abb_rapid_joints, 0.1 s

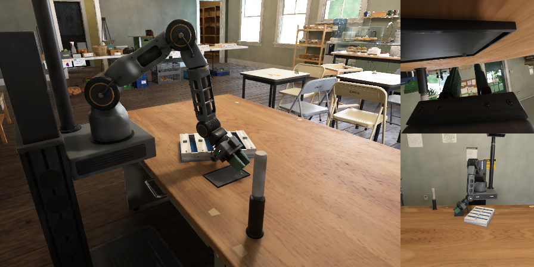R joints 27 50 120 -130 47 -9, 421 -305 47, 26 -76 -60, 95 32 0, 30. Torso joints 510. Base. Camera -169 -914 514, 52 77 -38, 83 -56 -2
MoveAbsJ [27.4,50.2,120.3,-130.0,46.7,-9.3], vmax, fine, tool0;
g_MoveTo 30.0;
Set_torso [510.1];
Set_base [0.0,0.0,0.0];

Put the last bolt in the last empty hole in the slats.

MoveAbsJ [27.7,51.8,119.7,-132.2,47.3,-7.8], vmax, fine, tool0;
Set_base [0.2,0.0,0.0];
